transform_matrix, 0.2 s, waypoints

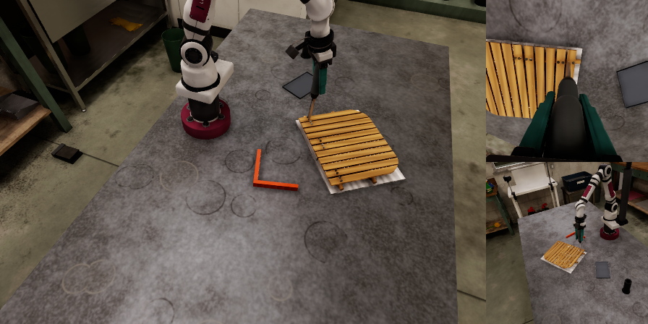R 343 119 175, 17 11 -98, -58 82 -1, 35. Camera 403 -648 745, -23 56 -79, 93 38 0
matrix: -0.800 -0.576 0.170 0.343 -0.565 0.818 0.113 0.119 -0.204 -0.005 -0.979 0.175; gripper: 0.035

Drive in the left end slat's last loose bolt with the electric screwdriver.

matrix: -0.801 -0.576 0.162 0.343 -0.566 0.818 0.107 0.118 -0.194 -0.005 -0.981 0.171; gripper: 0.025
